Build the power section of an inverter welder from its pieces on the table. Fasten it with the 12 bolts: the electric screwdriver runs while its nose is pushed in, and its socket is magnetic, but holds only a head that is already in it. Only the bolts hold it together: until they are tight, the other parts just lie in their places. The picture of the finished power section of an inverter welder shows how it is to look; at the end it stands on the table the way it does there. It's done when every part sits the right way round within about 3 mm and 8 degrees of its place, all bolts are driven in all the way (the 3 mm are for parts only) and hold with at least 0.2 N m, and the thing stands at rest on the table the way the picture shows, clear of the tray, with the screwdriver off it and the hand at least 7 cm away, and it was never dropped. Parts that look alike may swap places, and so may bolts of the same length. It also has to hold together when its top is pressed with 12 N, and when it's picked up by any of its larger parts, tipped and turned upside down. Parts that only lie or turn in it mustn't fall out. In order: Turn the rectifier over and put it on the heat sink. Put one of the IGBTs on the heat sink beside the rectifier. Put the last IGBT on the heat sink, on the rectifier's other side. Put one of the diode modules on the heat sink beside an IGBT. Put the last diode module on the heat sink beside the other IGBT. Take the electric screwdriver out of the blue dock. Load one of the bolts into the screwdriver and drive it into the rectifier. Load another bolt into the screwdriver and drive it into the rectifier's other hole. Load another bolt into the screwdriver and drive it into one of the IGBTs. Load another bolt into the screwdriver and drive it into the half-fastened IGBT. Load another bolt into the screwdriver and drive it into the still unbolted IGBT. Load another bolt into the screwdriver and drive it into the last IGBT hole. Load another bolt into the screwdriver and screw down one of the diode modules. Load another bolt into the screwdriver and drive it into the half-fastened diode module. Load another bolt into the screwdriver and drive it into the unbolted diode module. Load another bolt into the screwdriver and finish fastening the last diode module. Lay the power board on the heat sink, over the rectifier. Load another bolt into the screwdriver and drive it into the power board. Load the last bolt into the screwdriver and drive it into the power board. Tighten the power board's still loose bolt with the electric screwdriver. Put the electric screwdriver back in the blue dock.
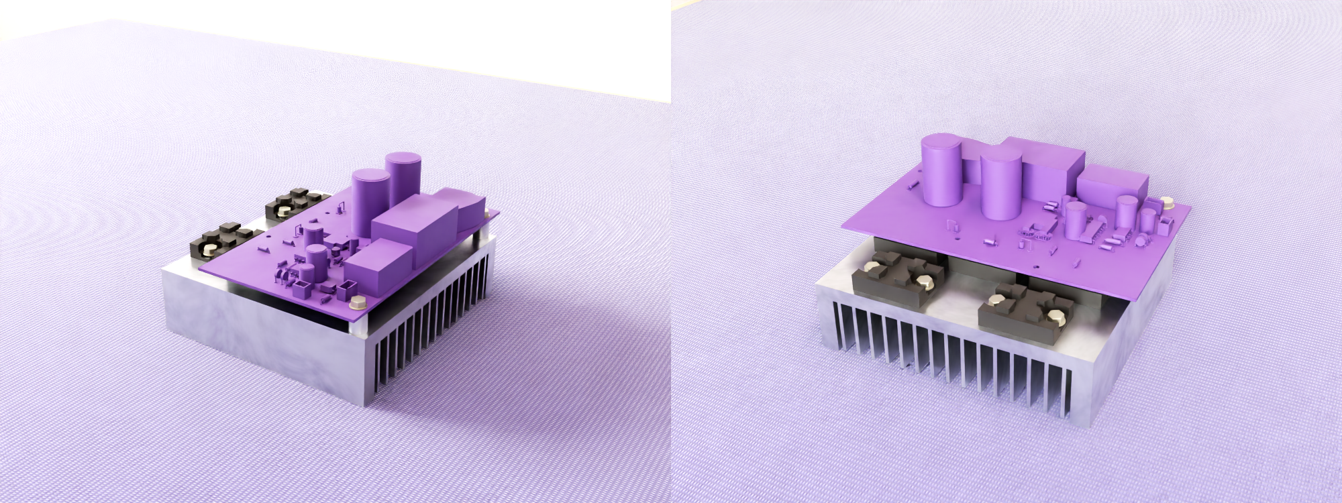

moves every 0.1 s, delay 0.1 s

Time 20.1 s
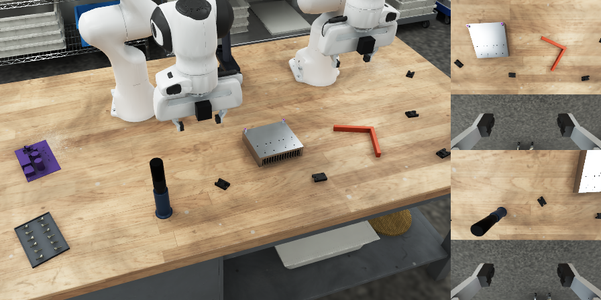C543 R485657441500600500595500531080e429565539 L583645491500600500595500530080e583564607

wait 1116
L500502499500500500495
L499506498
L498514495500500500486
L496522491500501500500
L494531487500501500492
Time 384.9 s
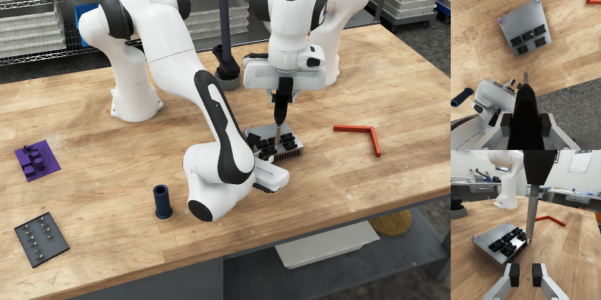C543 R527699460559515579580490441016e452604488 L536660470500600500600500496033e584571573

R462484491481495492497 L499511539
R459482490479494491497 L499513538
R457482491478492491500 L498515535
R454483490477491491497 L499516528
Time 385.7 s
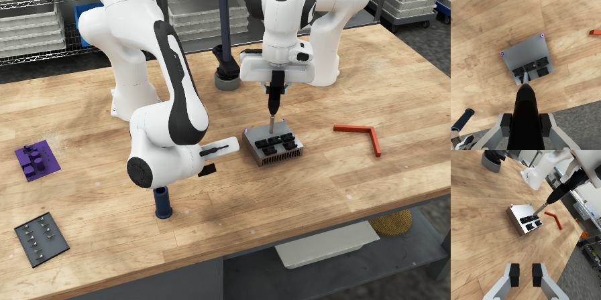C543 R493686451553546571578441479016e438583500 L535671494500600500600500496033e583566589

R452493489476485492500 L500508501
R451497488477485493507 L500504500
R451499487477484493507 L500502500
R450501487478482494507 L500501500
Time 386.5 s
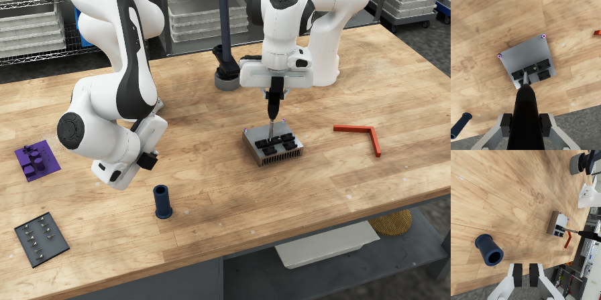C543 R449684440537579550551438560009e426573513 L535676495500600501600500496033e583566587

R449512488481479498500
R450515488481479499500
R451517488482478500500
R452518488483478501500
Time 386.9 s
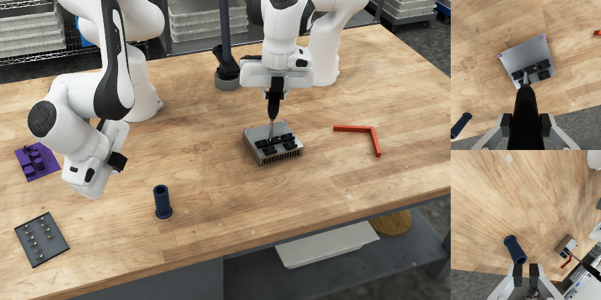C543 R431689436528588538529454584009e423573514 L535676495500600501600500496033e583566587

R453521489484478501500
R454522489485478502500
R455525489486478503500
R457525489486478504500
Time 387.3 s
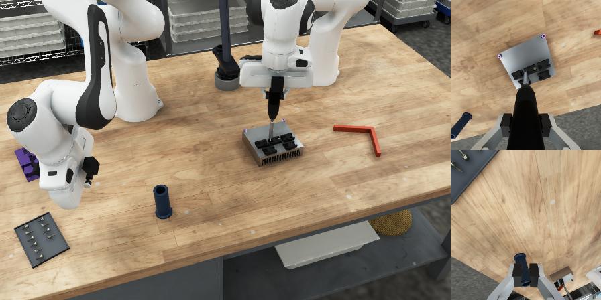C543 R409698431516596523495478597009e419575510 L535676495500600500600500496033e583566587

R458526490487479504500
R459527489489480505500
R460529489490481505500e493515479
R466529490491483505500
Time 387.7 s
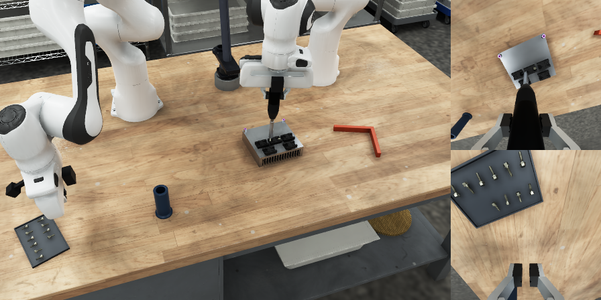C543 R391709426506599509466493594009e415580503 L535676495500600500600500496033e583566587

R472527493493487504500
R482523494495491503500
R489518496496495502500
R496512497
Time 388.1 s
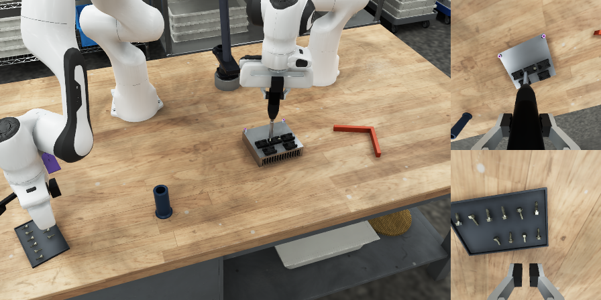C543 R381719423501600501449500586009e411585496 L535676495500600500600500496033e583566587

R498508499499500501500
R500504499
hold
hold
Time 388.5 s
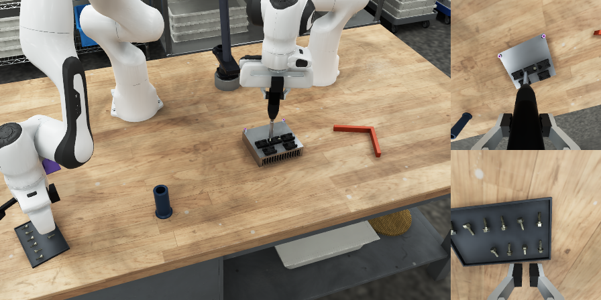C543 R380721423500600500449500586009e411586495 L535676495500600501600500496033e583566587

hold
hold
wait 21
R500503500500499500500
R500507500 L501500500
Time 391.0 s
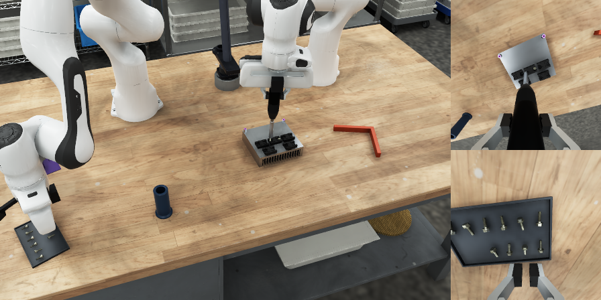C543 R380722423500600500449500586009e411587495 L535676495500600501600500496033e583566587

R500511500500498500500 L501502501
R500511500500497500500 L501503501
R500509500 L500503500
R501507500 L500502500
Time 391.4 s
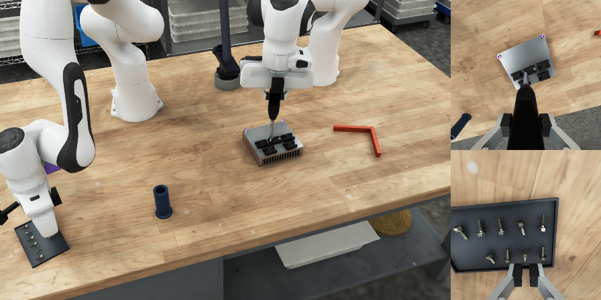C543 R380726423500600500446500584009e410589493 L536677495500600501600500496033e583567586

R501505499 L500502500
R501503499 L500503500
L500503500
R500501500 L500503500
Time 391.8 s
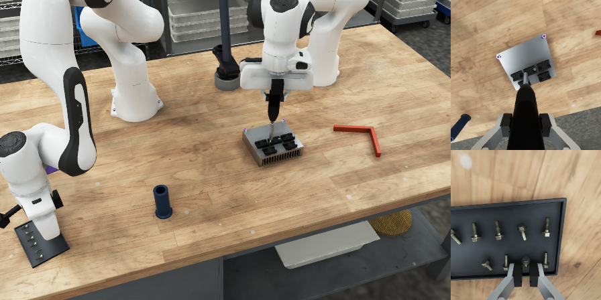C543 R381728423500600500446500584009e410590492 L536678495500600500600500496033e583567586

R500501500 L500502500
R500502500
R500501500 L500500500
hold
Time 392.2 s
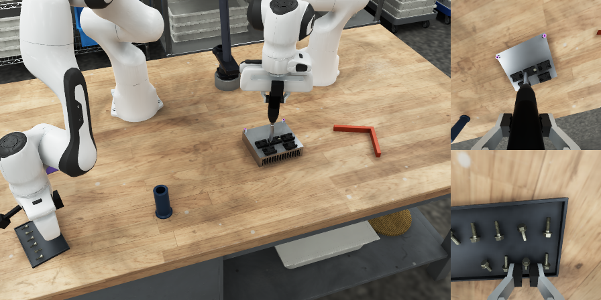C543 R381728423500600500446500584009e410590491 L536679495500600500600500496033e583567585

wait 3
R500501500500500500497
L500501500
L500503500
R500501500 L500505500
L500507500
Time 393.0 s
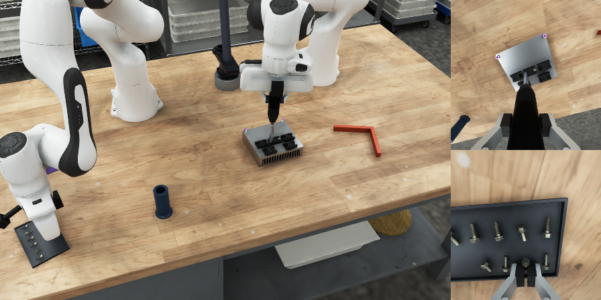C543 R381728423500600500446500584003e410590491 L536679495500600501600500496033e583567585

L500507501
L500506501
L500506501
hold
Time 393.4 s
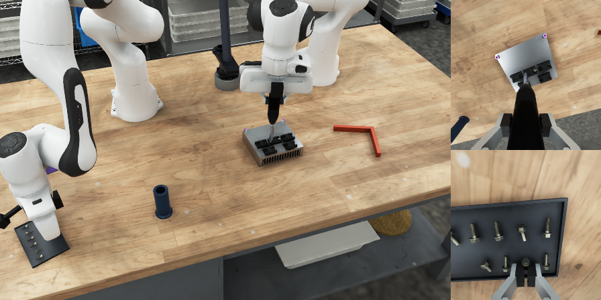C543 R381728423500600500446500584003e410590491 L536680495500600501600500496033e583567584

hold
R500500500
R500499500
R500496500
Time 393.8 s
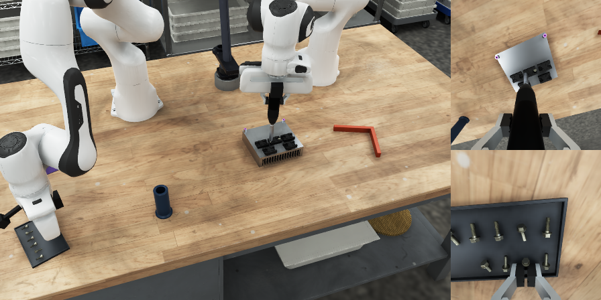C543 R381728423500600500446500584003e410590492 L536680495500600501600500496033e583567584

R500491500 L501506500
R499488500
R499487500
R500488500
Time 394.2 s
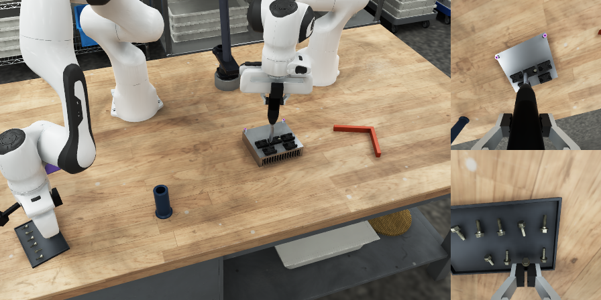C543 R380724423500600500446500584003e410588494 L536681495500600501600500496033e583567583

R501490500 L501506501
R500493500
hold
L500506501500500500500
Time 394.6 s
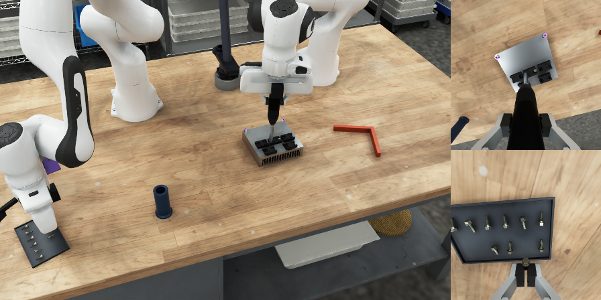C543 R381721423500600500446500584003e411586496 L536681495500600501600500496033e583567583

hold
hold
hold
hold
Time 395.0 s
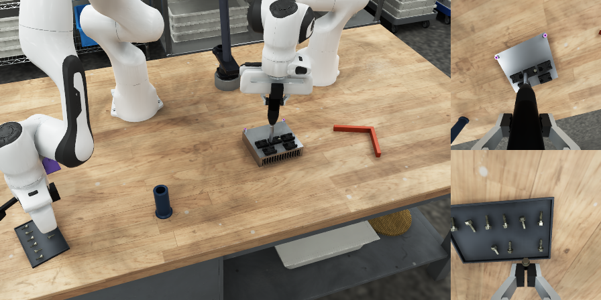C543 R380721423500600500446500584003e411586496 L536681495500600501600500496033e583567583

hold
hold
hold
hold
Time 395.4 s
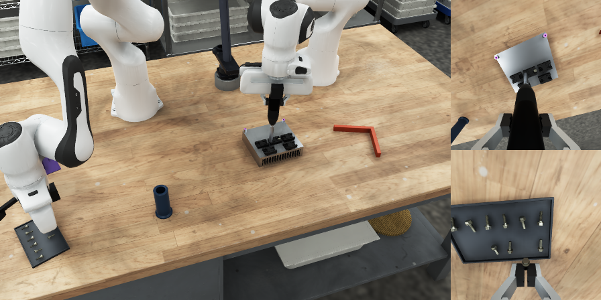C543 R380721423500600500446500584003e411586496 L536681495500600501600500496033e583567583

hold
hold
hold
hold
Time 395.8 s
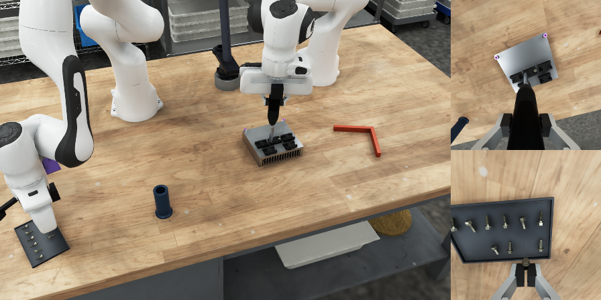C543 R380721423500600500446500584003e411586496 L536681495500600501600500497033e583567583

hold
L501504500
hold
hold
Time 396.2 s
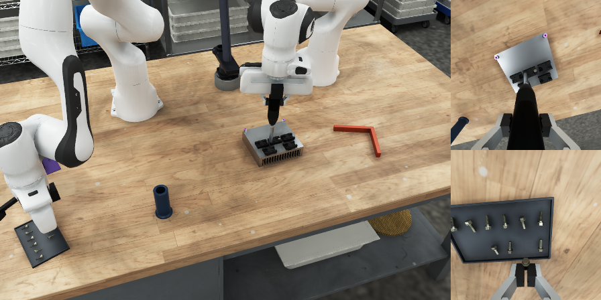C543 R380721423500600500446500584003e411586496 L536681495500600501600500496033e583567583

hold
hold
hold
hold
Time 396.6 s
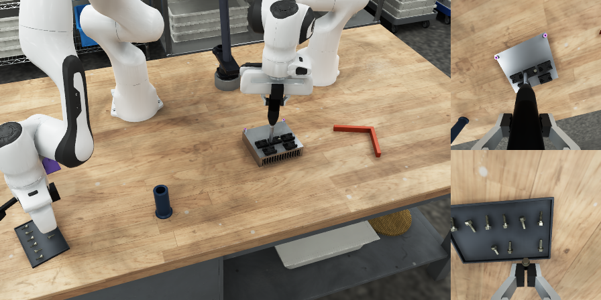C543 R380721423500600500446500584003e411586496 L536681495500600501600500496033e583567583

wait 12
R501500500
R504498501501503500500 L500502501
R508496502501506499500 L501501501
R514493503502512498500 L501498501
R521492504503518498500 L501494500
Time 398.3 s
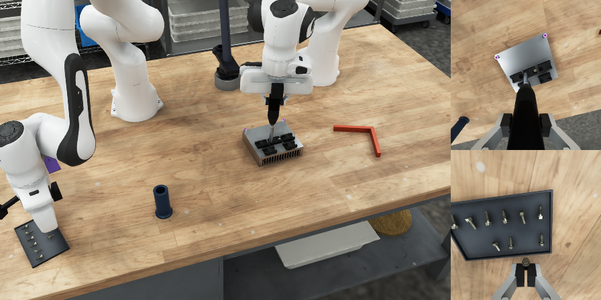C543 R384719424502600501454500589003e412585497 L536681495500600501600500496033e583567584

R531489506504524498500 L501488499
R536486509505529497500 L501481498
R539485510506532496500 L500477493
R541485511507533496500 L499477488
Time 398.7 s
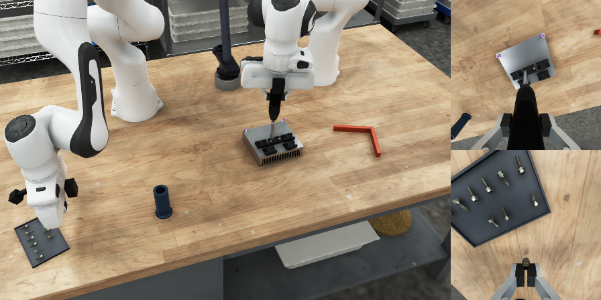C543 R396715426506600505487495599003e417581500 L536676495500600501600500496033e583567586

R543486511508532496500 L500475480
R544486511509531497500 L501474473
R544488511510531497500 L501473467
R545488511511530497500 L500474464
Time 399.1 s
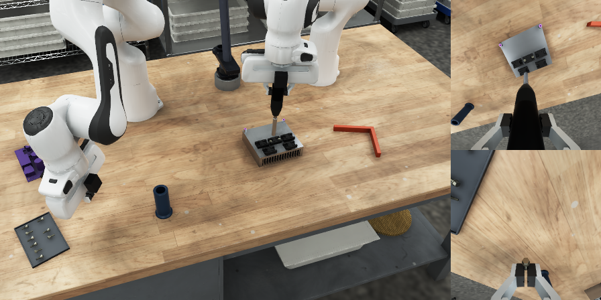C543 R416708432516598512539482590003e423576508 L536664484500600501600500496033e584567583

R544488512512530497500 L500474463
R545488512513529497500 L500477465
R546488512515529497500 L500484471
R547490513516528497500 L500491479
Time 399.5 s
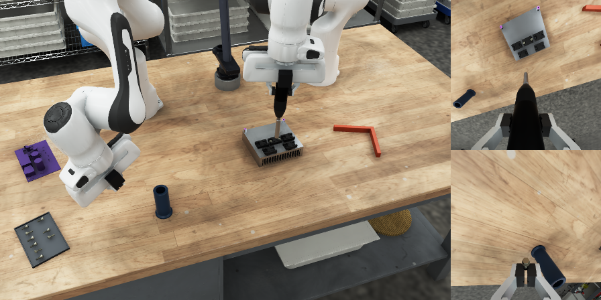C543 R432704436525595520569468565003e426574511 L536655471500600501600500496033e584570576

R548490514517527497500 L501499487
R550491515518527497500 L500502492
R549492514519526497500 L500505497
R549493513520524497500 L500503500
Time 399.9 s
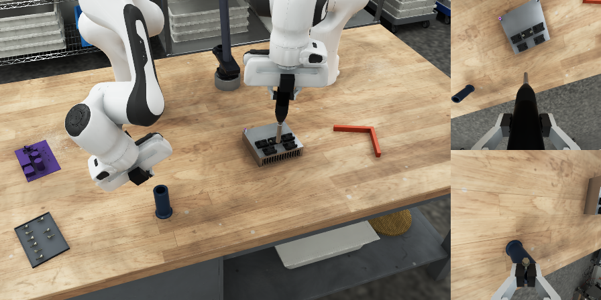C543 R455700443540586531587453517003e430573514 L537656466500600501600500496033e584572570

R550495513521522497500 L500502501
R551497513521520497500e514506493
R550499514522519497500
R550499513522518497500 L500499500
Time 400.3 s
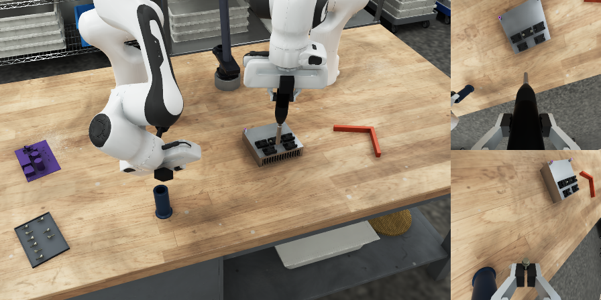C543 R476698449554574541584452475003e435575511 L537656466500600501600500496033e584572571

R549500512523516496500
R550500512524514496500
R549502512524513496500
R550503513524511495500
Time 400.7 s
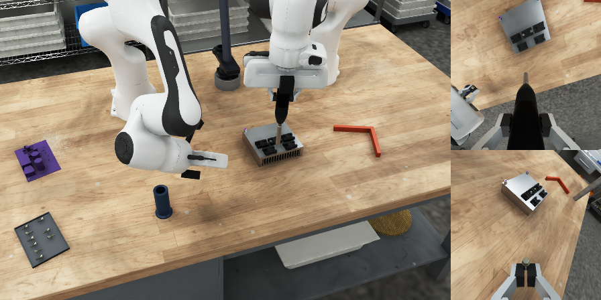C543 R494698453565558549575462446003e439578507 L537656466500600501600500496033e584572571

R550505512524510494500
R550505510524509494500
R549505510524507494500
R546505511523505493500
